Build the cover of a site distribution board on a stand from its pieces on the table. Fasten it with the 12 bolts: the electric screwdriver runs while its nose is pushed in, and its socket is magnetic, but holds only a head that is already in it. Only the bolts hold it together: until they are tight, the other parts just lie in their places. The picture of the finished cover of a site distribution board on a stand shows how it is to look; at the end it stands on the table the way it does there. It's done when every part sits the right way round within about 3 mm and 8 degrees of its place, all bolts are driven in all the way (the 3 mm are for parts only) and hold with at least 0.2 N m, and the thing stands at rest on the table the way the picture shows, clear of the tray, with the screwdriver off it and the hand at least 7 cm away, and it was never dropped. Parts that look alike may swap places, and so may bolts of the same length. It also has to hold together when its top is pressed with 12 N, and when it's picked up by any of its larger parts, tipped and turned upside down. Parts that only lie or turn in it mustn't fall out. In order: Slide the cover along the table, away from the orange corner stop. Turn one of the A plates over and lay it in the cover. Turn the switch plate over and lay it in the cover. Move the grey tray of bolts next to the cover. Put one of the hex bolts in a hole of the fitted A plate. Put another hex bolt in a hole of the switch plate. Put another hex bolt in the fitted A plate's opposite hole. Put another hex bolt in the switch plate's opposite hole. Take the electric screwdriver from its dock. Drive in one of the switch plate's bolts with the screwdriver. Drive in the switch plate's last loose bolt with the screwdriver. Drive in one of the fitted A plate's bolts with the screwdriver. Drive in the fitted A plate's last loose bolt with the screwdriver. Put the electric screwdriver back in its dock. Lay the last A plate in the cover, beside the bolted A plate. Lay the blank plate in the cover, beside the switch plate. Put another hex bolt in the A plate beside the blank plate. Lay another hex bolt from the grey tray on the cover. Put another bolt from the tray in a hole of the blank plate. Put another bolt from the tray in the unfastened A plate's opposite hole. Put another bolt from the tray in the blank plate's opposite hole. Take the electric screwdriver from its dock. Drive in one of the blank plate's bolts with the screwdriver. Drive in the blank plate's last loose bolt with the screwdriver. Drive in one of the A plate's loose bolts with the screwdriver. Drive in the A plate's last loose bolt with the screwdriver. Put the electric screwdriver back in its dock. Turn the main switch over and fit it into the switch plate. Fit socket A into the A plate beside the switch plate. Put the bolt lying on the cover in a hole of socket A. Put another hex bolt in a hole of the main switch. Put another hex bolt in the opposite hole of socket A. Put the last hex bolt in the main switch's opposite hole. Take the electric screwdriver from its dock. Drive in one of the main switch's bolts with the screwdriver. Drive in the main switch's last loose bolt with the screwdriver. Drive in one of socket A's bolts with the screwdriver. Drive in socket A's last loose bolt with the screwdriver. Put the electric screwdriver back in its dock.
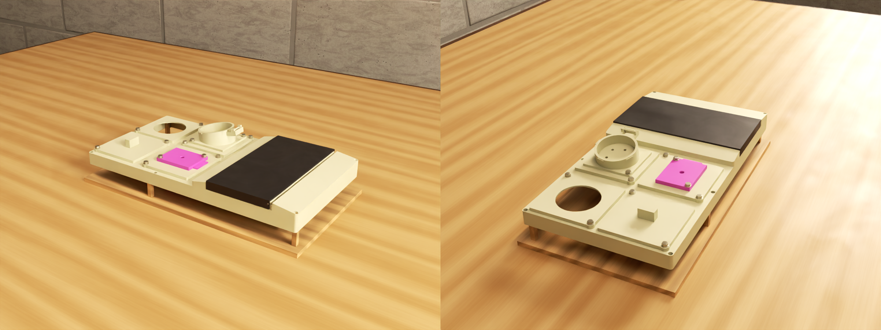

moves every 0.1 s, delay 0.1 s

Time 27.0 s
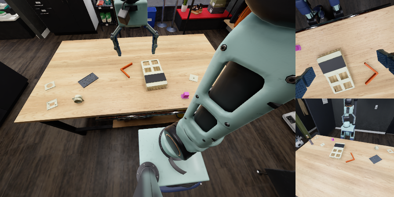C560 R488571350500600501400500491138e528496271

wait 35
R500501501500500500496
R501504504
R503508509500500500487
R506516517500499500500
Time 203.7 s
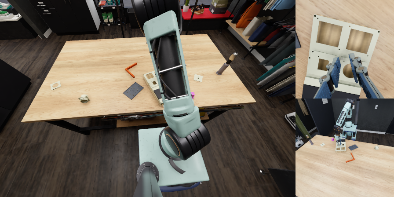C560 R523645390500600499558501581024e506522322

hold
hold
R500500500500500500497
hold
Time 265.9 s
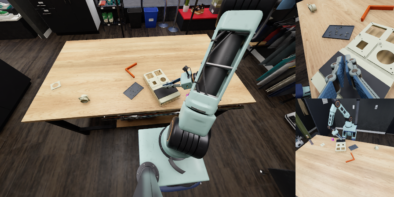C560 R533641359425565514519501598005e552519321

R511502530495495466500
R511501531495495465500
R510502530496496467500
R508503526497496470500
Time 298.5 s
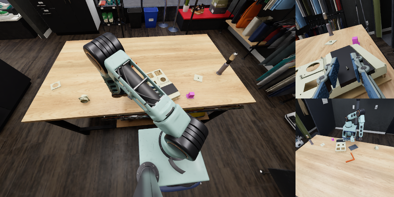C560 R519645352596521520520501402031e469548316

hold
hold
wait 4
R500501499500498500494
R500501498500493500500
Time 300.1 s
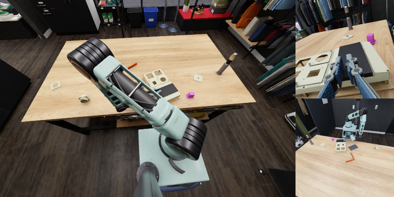C560 R519648350584520550551501414011e463547307

R499504500
R499504500
R500503500
R500503499
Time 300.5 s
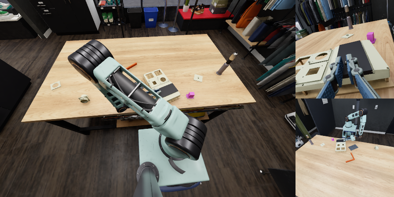C560 R519649350584520550551501414011e463548307

R500500500
hold
hold
hold
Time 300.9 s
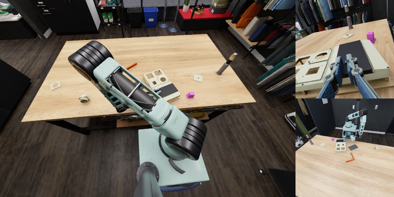C560 R519649350584520550551501414011e462548307

hold
hold
hold
hold
R501500500
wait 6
R500500500500500500494
R500500500500500500494
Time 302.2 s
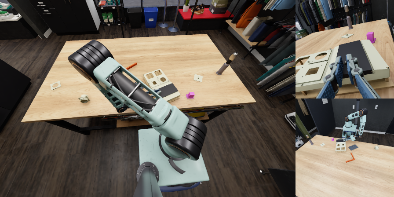C560 R520649350584520550551501414011e463548307

R500500500500500500493
hold
hold
hold
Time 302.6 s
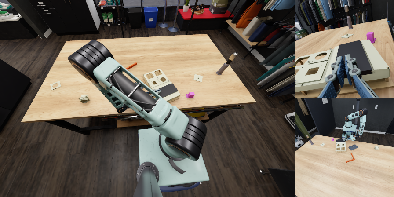C560 R520649350584520550551501414005e463548307

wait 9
R500499500
R500497500
R501495501
R502490503498500503500
R502484505495500508500
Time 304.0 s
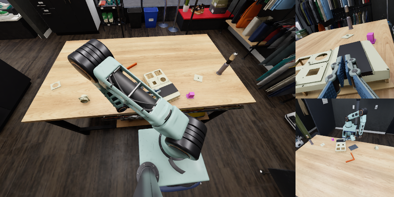C560 R520648351584520550551501414005e463547307

R504483510491499515500
R506486515487499522500
R508491518484499527500
R509496519482499529500
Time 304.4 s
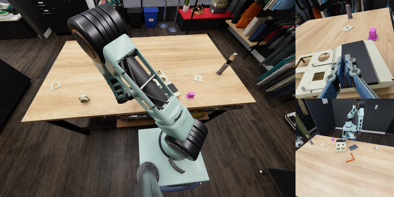C560 R521643354579538548551500414005e480526306

R508499520481499530500
R507501520482499530500
R506501520484498528500
R505501519485498525500
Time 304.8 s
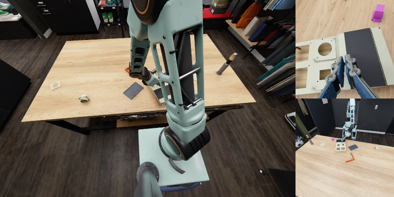C560 R525641363548583529552499414005e510507303

R505501518485498523500
R506503517486498523500
R505505514487499522500
R503508509490499516500
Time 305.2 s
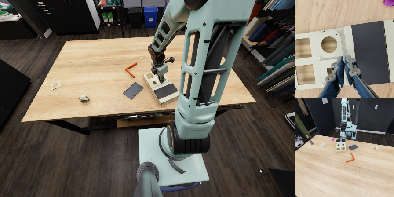C560 R526642370519597512554499416005e531507308

R500511505494499509500
R499510501
R500506500
R500503499500500500500
